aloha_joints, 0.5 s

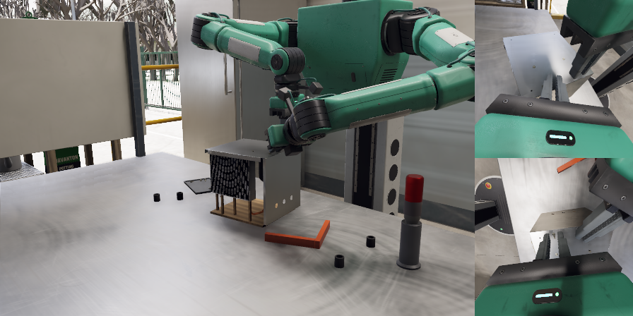R joints 94 3 -105 93 -87 75 -14, 496 109 208, 0 0 -100, 97 23 0, 16. L joints 69 46 -87 88 -40 65 88, 556 121 200, -32 -82 -47, -93 37 -1, 7. Torso joints 689. Camera 1343 864 438, -64 -73 -24, -75 67 -3
[1.199, 0.798, -1.511, 1.530, -0.699, 1.138, 1.538, 0.07, 1.639, 0.050, -1.831, 1.627, -1.515, 1.308, -0.240, 0.15, 0.689]

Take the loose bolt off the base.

[1.197, 0.794, -1.525, 1.527, -0.720, 1.130, 1.542, 0.08, 1.646, 0.050, -1.823, 1.626, -1.505, 1.317, -0.243, 0.15, 0.688]
